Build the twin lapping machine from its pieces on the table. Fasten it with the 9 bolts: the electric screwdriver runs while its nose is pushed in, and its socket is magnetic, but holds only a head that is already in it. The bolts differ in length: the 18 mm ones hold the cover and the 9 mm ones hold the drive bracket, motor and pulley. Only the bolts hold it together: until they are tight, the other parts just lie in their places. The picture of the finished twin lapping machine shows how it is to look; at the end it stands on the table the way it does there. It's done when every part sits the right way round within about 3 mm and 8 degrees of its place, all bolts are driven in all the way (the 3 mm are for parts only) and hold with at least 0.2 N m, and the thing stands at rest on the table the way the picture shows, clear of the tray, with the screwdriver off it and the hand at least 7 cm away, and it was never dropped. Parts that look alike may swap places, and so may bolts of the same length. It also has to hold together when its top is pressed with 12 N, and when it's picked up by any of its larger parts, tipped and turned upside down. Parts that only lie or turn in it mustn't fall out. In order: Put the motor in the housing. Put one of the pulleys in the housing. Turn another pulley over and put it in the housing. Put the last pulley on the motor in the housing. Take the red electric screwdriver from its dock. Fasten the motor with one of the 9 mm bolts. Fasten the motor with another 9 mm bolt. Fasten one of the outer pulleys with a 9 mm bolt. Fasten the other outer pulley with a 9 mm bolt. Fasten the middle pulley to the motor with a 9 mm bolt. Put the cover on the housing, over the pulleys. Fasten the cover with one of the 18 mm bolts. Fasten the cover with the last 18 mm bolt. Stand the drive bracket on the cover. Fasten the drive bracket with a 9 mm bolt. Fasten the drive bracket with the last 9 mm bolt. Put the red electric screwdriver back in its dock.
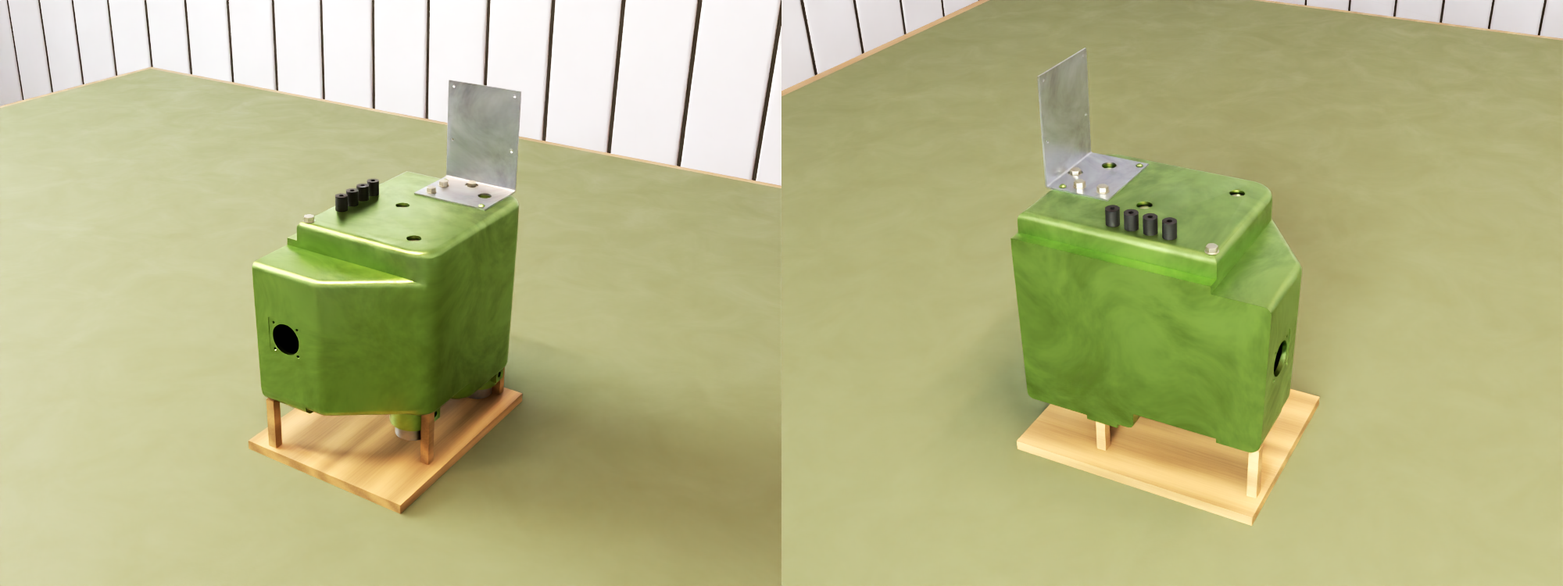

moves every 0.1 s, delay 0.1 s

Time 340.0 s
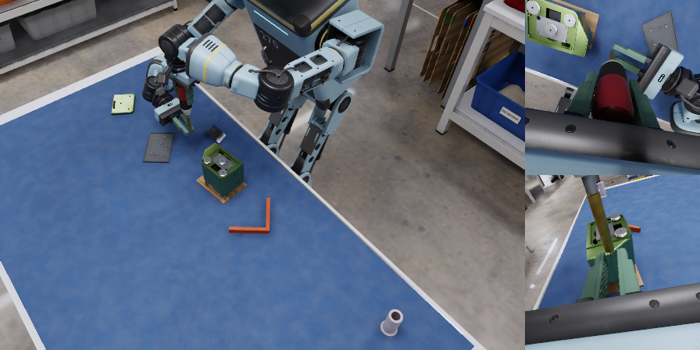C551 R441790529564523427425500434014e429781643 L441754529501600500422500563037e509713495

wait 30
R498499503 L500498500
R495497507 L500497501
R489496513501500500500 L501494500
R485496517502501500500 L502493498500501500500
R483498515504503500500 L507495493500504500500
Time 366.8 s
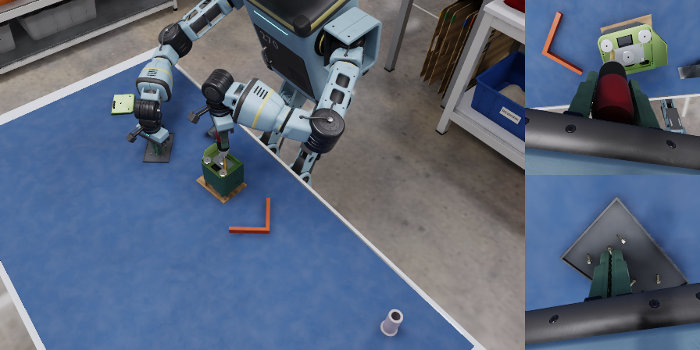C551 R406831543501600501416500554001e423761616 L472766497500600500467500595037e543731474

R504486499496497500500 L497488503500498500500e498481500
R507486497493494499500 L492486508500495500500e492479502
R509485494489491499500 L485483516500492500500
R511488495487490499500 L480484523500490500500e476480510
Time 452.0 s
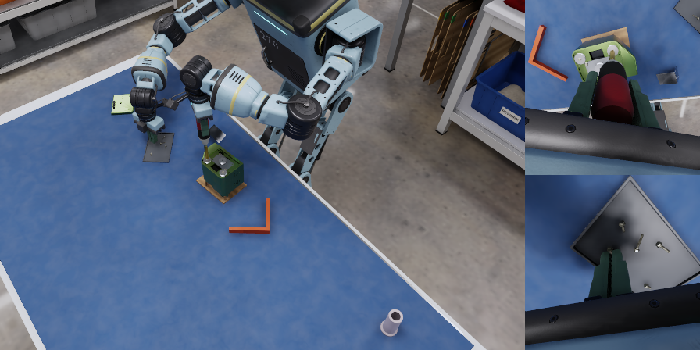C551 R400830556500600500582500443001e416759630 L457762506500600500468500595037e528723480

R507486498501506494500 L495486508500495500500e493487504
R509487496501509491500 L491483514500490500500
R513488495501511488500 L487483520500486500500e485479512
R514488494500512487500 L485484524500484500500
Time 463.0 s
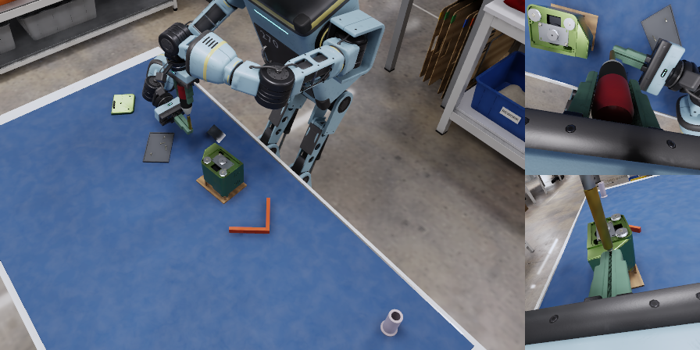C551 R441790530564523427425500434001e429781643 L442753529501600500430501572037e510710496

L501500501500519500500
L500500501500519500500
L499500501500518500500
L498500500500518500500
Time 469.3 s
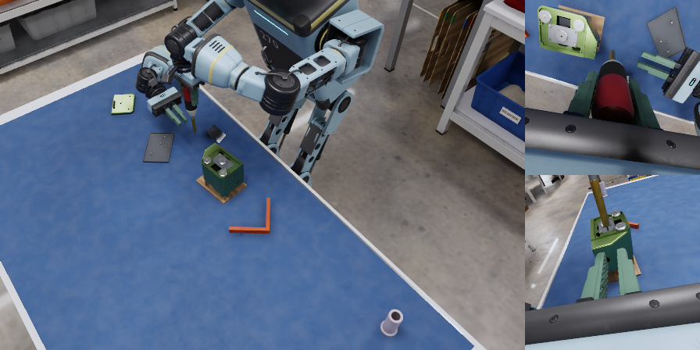C551 R434788538564523427425500434013e427779650 L447752525500600500430500571037e515713490

R500500500 L528507474500517499500
L528508474500517499500
L528508475500516500500
L526506477500514500500
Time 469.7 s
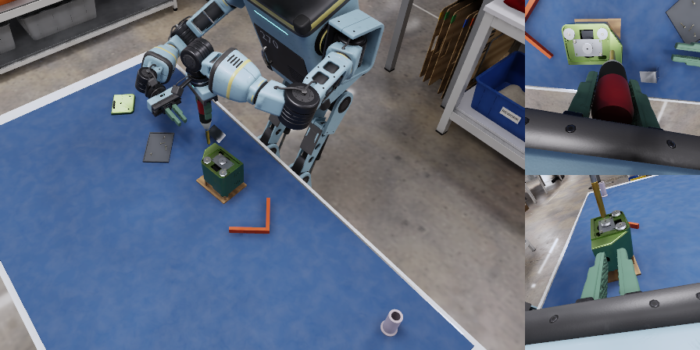C551 R434788538564523427425500434013e427779650 L459756514501600500450500586037e527716481

L521504481500512500500
L514503487500509500500
L508501493500505500500
L503500497
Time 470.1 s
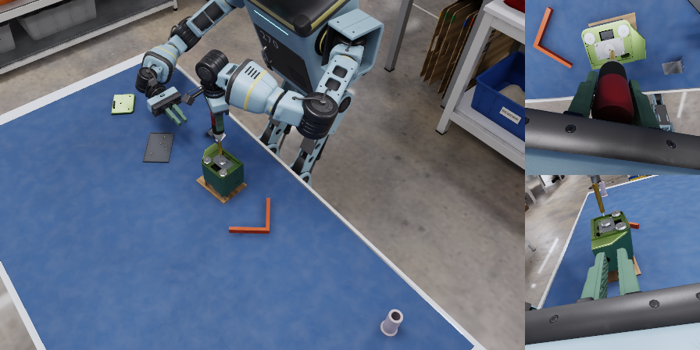C551 R434788538564523427425500434013e427779650 L469758506500600500466500594037e538719476

hold
hold
hold
hold
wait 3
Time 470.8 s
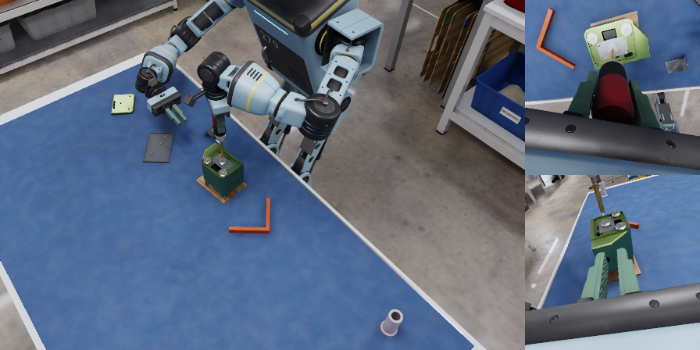C551 R434788538564523427425500434013e427779650 L469759505500600500467500594037e539719476

hold
hold
hold
hold
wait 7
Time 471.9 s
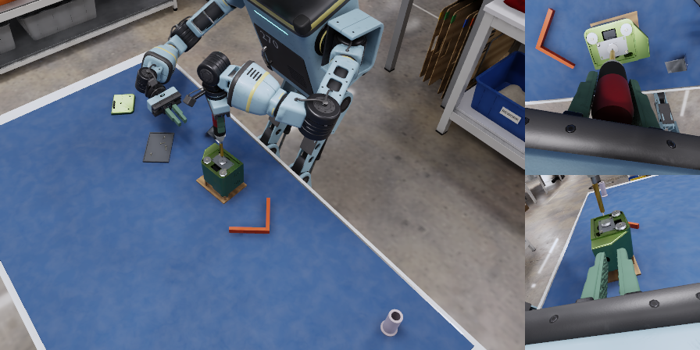C551 R434788538564523427425500434013e427779650 L469759505500600500467500594037e539719476

hold
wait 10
L500501500
L500503500
L500504500
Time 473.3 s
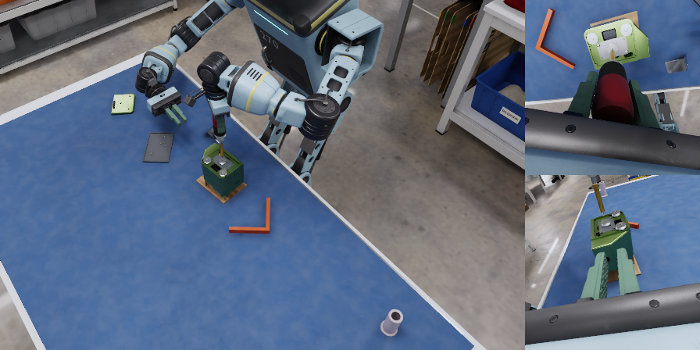C551 R434788538564523427425500434013e427779650 L469759505500600500467500594037e539719476

L501504500
L501504500
L500504501
L500503501
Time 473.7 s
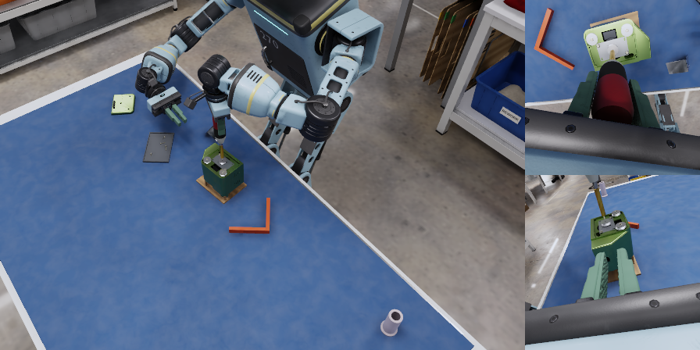C551 R434788538564523427425500434013e427779650 L469761505500600500467500594037e539721475

L500503501
L500504500
L499504500
L499503500
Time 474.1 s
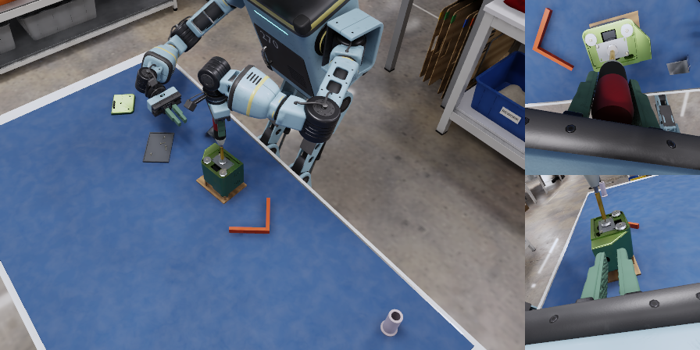C551 R434788538564523427425500434013e427779650 L469763505500600500467500594037e539722475

L500502500
L500499500
hold
hold
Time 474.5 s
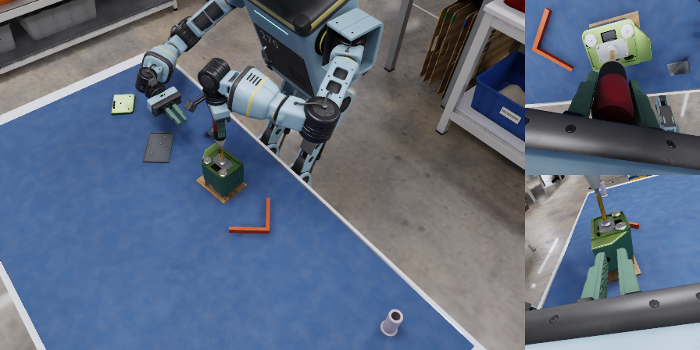C551 R434788538564523427425500434013e427779650 L469764505500600500467500594037e539722475

hold
hold
hold
hold
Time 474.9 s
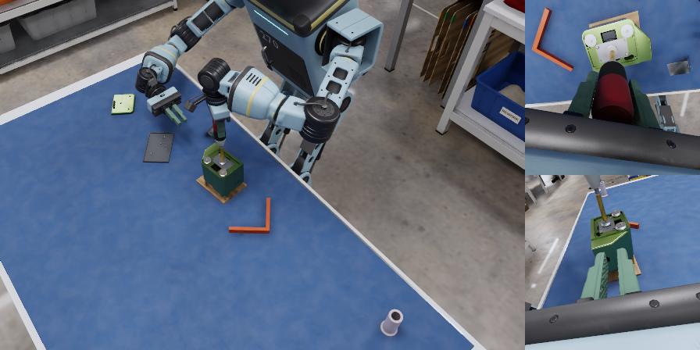C551 R434788538564523427425500434013e427779650 L469764505500600500467500594037e539722475

hold
L500501500
L500504500
L500505500
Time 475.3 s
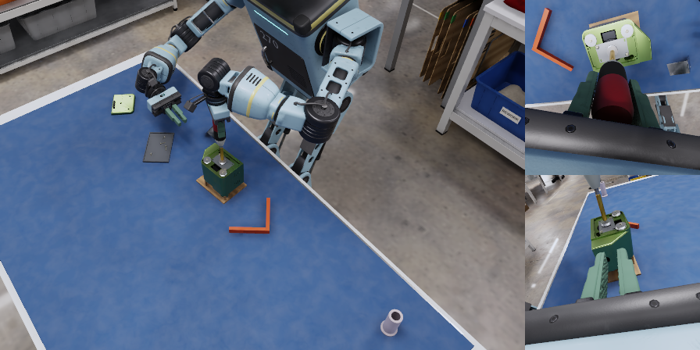C551 R434788538564523427425500434013e427779650 L469764505500600500467500594037e539722475

L500505500
L500505500
L500506500
hold
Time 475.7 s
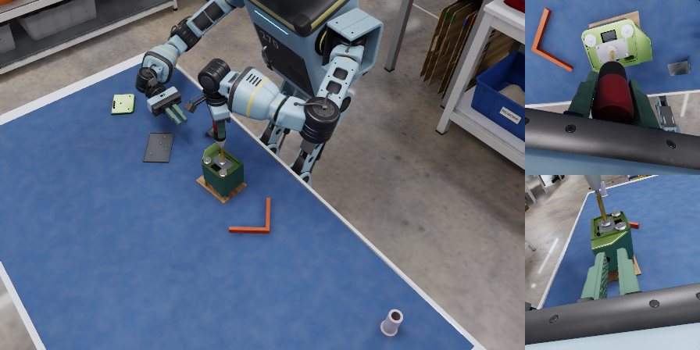C551 R434788538564523427425500434013e427779650 L469765505500600500467500594037e539722475

L500505500
L500506500
hold
L500506500
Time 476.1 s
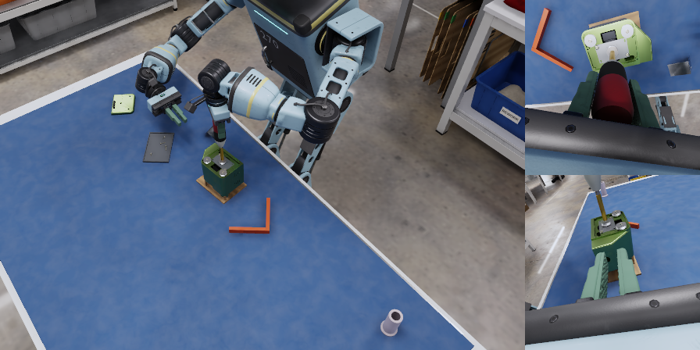C551 R435788538564523427425500434013e427779650 L469765505500600500467500594037e539723475

hold
L500506500
hold
L500506500
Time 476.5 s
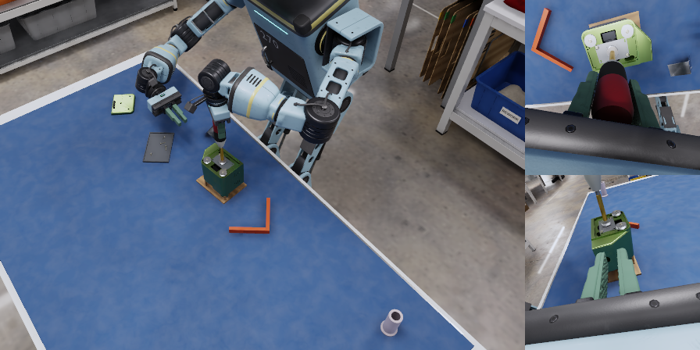C551 R435788538564523427425500434013e427779650 L469765505500600500467500594037e539723475

hold
L500506500
L500507500
hold
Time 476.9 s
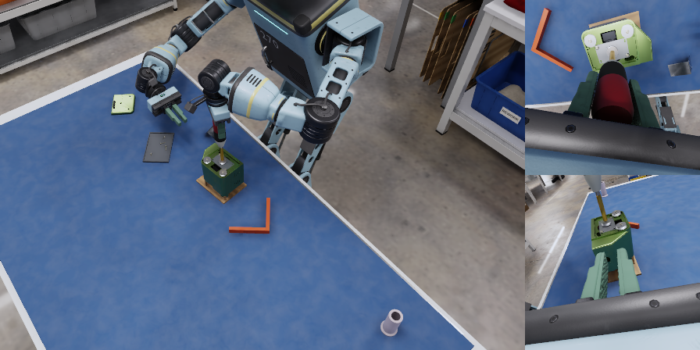C551 R435788538564523427425500434013e427779650 L469765505500600499467501594037e539723475

L500506500
hold
hold
L500506500
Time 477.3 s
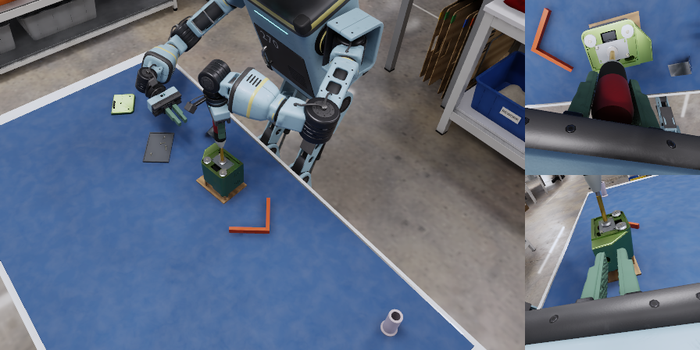C551 R435788538564523427425500434013e427779650 L469765505500600499467501594037e539723475

hold
L500506500
L500507500
hold
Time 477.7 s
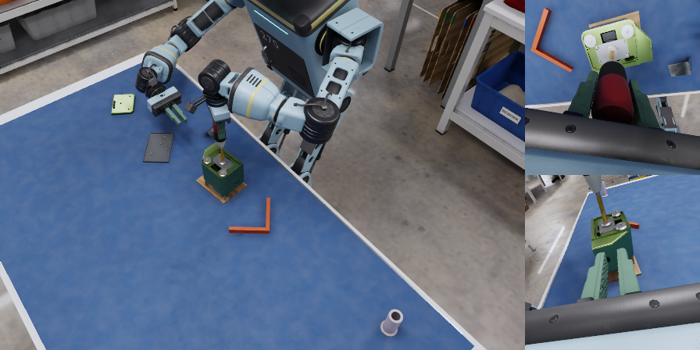C551 R435788538564523427425500434013e427779650 L469765505500600499467501594037e539723475

hold
hold
hold
hold
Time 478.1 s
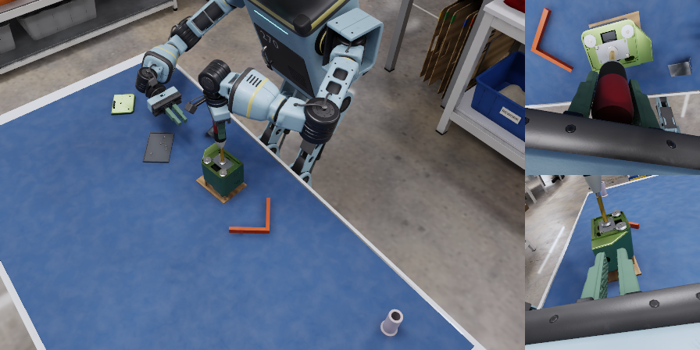C551 R435788538564523427425500434013e427779650 L469766505500600499467501594037e539723475

hold
hold
hold
hold
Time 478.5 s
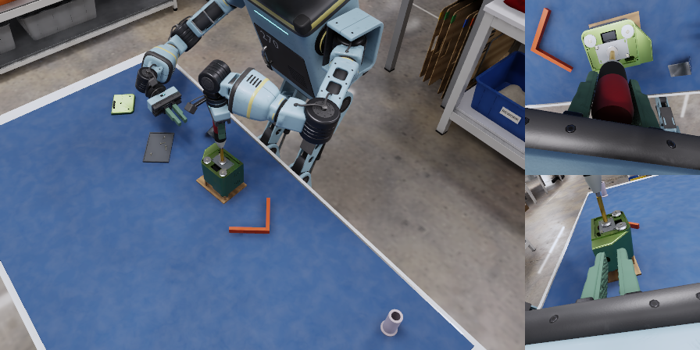C551 R435788538564523427425500434013e427779650 L469766505500600499467500594037e539723475

hold
Le495535504
hold
hold
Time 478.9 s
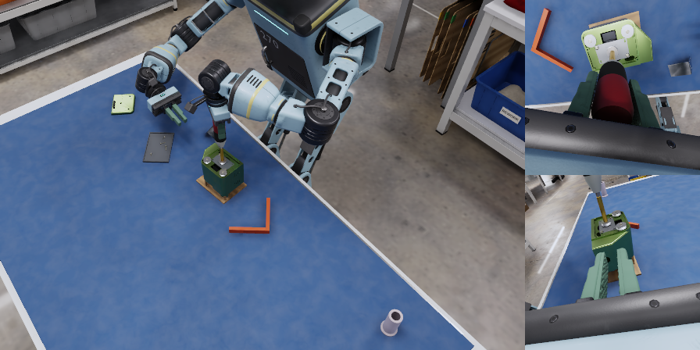C551 R435788538564523427425500434013e427779650 L469766505500600499467501595037e538728476

L500505499
L499502500500500500500e501497499
L499498500
L499493500e501488499
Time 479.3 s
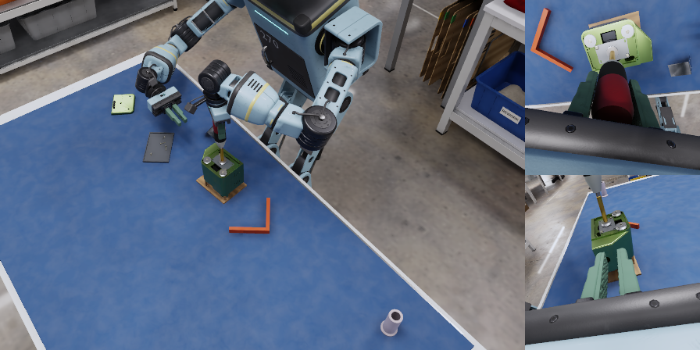C551 R435788538564523427425500434013e427779650 L469766505500600500467500594037e538730476

L500489499e502483498
L500482499e502478499
L500485500
L500491500e501490500
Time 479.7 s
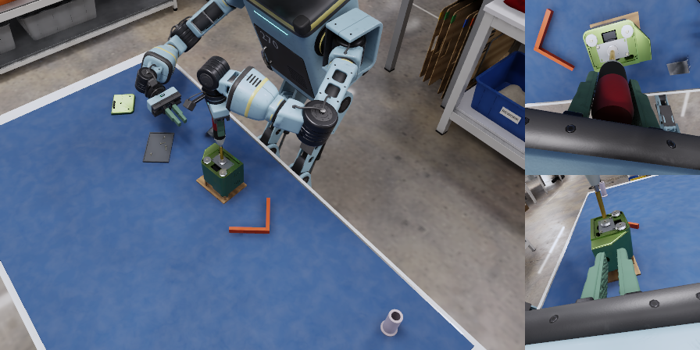C551 R434788538564523427425500434013e427779650 L469761505501600500467501595037e538724476

hold
hold
hold
hold
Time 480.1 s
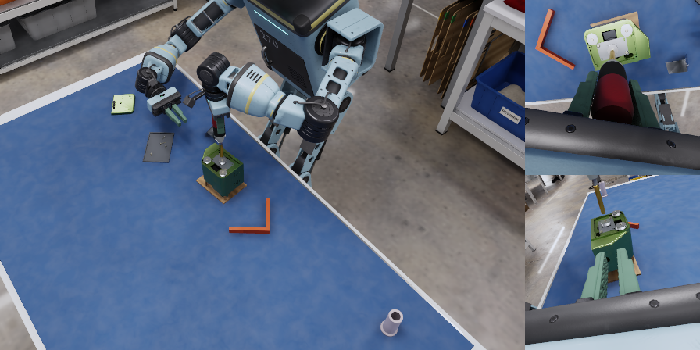C551 R434788538564523427425500434013e427779650 L469759505500600500467501595037e538722476

hold
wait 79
L500496500
L500493501e501491500
L500491501e501486500
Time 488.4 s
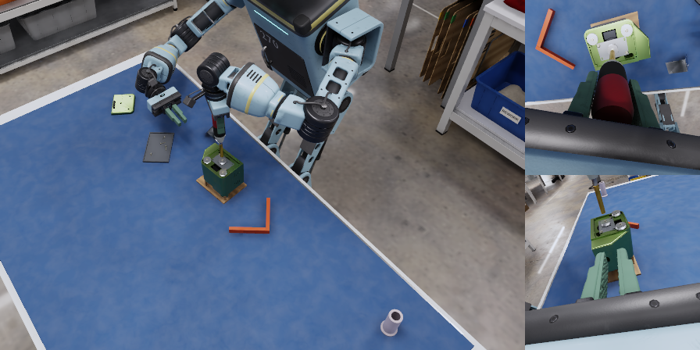C551 R434788538564523427425500434013e427779650 L469759505500600500467501594037e538722476

L500490500
L501491500
L500491500e500492501
hold
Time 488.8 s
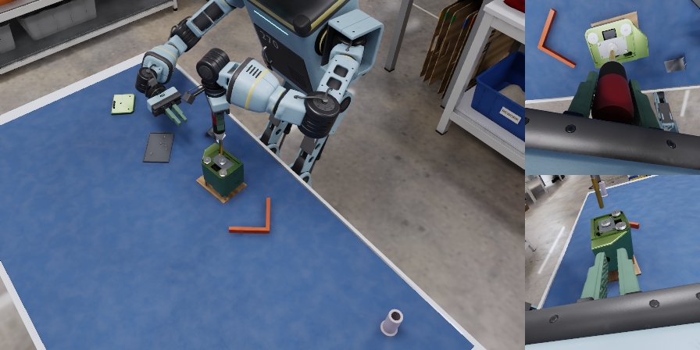C551 R434788538564523427425500434013e427779650 L469756505500600499467501594037e538717476

L500497501
hold
hold
hold
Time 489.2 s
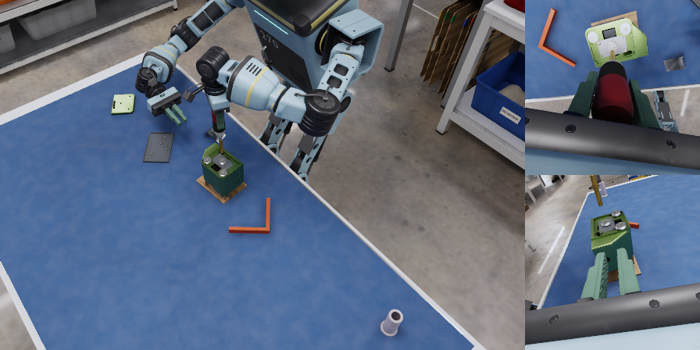C551 R434788538564523427425500434013e427779650 L469755505500600500467501594037e539716476

hold
B500501500
B500507500
B500514500
B500522500
B500527500
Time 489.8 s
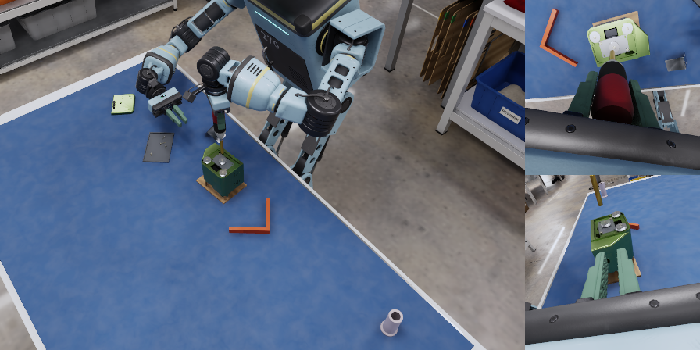C551 R436788536564523427425500434013e429779648 L470754503500600499467501595037e540716474

B500531500
B500532500
L500499500 B500531500
B500528500
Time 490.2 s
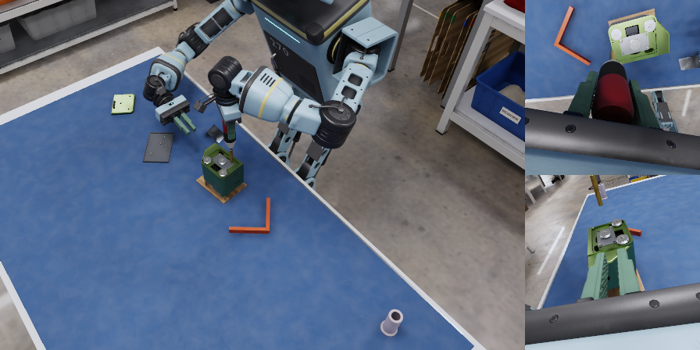C551 R443788527564523427425500434013e437779638 L478755494500600499467501594037e548716464

B499523500
B499517500
B500509500
hold
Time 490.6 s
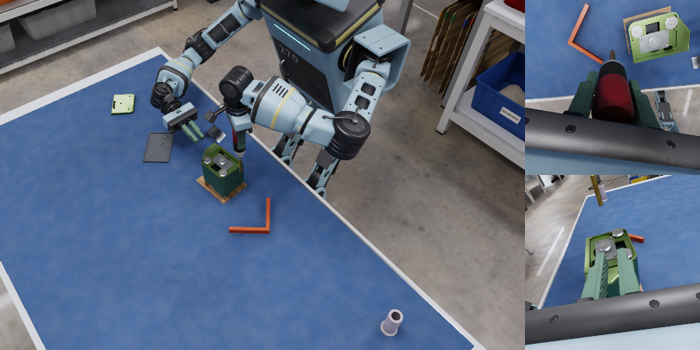C551 R451788518564523427425500434013e443779630 L486755485500600500467500594037e555716456

hold
hold
hold
hold
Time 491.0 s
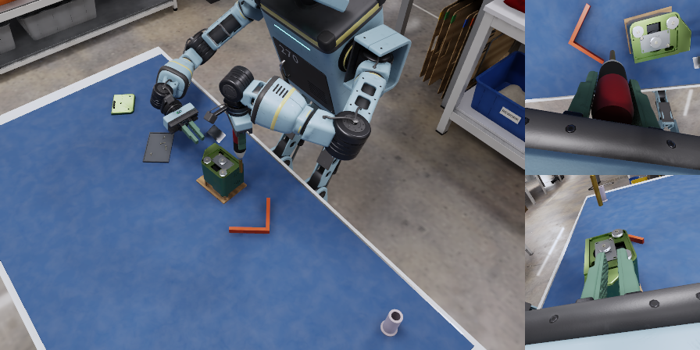C551 R451788518564523427425500434013e444779630 L485755485500600499467501595037e555716456

hold
hold
hold
hold
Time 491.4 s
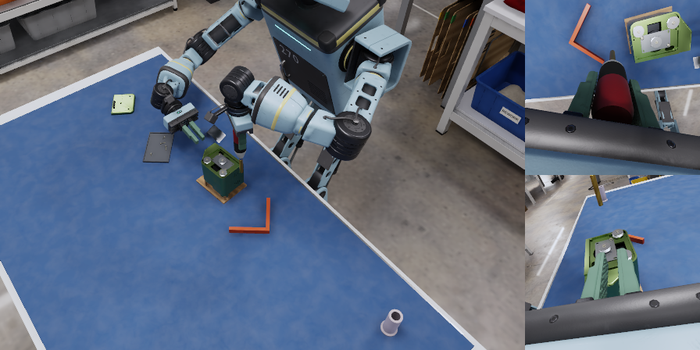C551 R451788518564523427425500434013e444779630 L486755484500600499467501594037e555716456

hold
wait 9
R499500500501500500505
R498500501503501499500
R495500503505502497500
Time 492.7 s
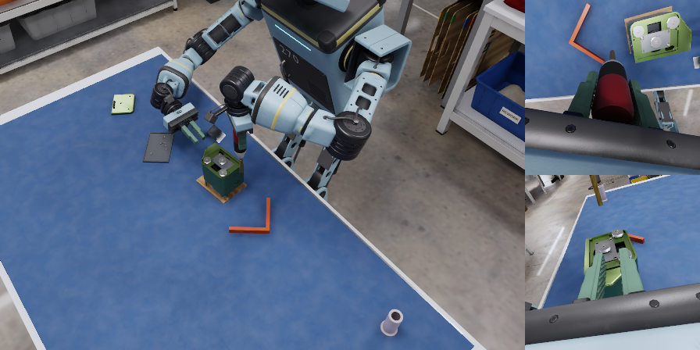C551 R451788518564524427425501434018e443779629 L486755484500600499467501594037e555716456

R492501504509504495500
R489501505513505494506
R487501506515506493500
R487501506515506492504
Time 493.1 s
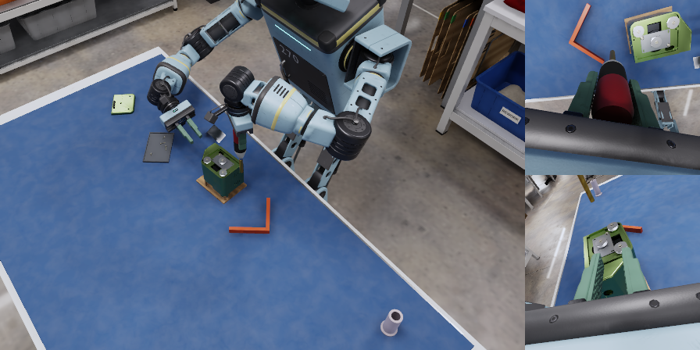C551 R447788519562530427421516440024e441776631 L486755484500600499467501594037e555716456

R486502506515507492500
R486502507516507492505
R485504508516508492500
R484506508515509492505
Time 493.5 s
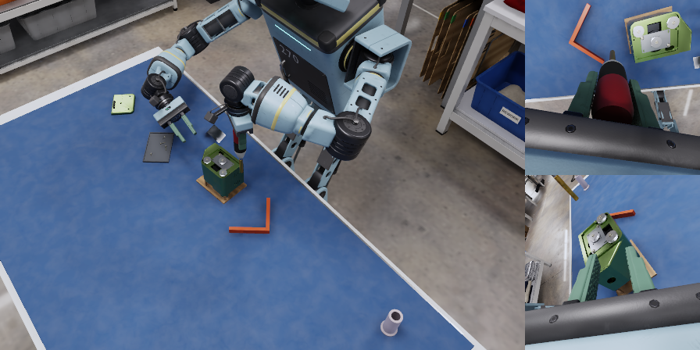C551 R441789522558540429419538455033e437771633 L486755484500600499467501594037e555716456

R484507508515509492500
R484508509515509493505
R484508509515509493500
R484509510514510493504
